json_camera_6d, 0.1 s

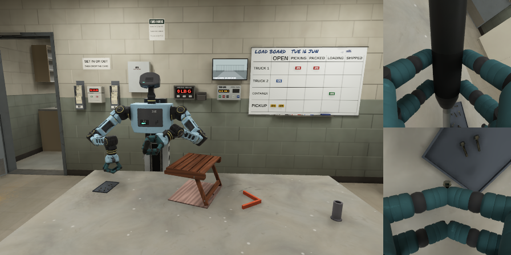R -517 303 1491, 0 98 18, -89 8 -46, 0, tips 19 -4 108, 19 5 108, -19 6 107, -19 -6 107. L -245 117 1232, -71 44 -55, -65 -72 25, 22, tips 18 20 130, 19 -19 130, -19 -19 130, -19 20 130. Base. Camera 625, 0 -98 -18
{"right": {"position": [-0.517, 0.303, 1.491], "rotation": [0.462, 0.160, -0.872, -0.887, 0.079, -0.456], "gripper": 0.000, "thumb": [0.019, -0.004, 0.108], "index": [0.019, 0.005, 0.108], "middle": [-0.019, 0.006, 0.107], "ring": [-0.019, -0.006, 0.107]}, "left": {"position": [-0.245, 0.117, 1.232], "rotation": [0.288, -0.529, -0.798, -0.645, -0.723, 0.246], "gripper": 0.022, "thumb": [0.018, 0.020, 0.130], "index": [0.019, -0.019, 0.130], "middle": [-0.019, -0.019, 0.130], "ring": [-0.019, 0.020, 0.130]}, "base": [0.000, 0.000, 0.000]}

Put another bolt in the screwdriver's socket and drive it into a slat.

{"right": {"position": [-0.513, 0.302, 1.488], "rotation": [0.448, 0.162, -0.879, -0.894, 0.077, -0.442], "gripper": 0.000, "thumb": [0.019, -0.001, 0.106], "index": [0.019, -0.001, 0.104], "middle": [-0.019, 0.002, 0.105], "ring": [-0.019, -0.001, 0.104]}, "left": {"position": [-0.283, 0.157, 1.252], "rotation": [0.323, -0.387, -0.864, -0.614, -0.780, 0.120], "gripper": 0.007, "thumb": [0.018, -0.004, 0.120], "index": [0.020, 0.016, 0.110], "middle": [-0.018, 0.017, 0.110], "ring": [-0.018, -0.017, 0.107]}, "base": [0.000, 0.000, 0.000]}
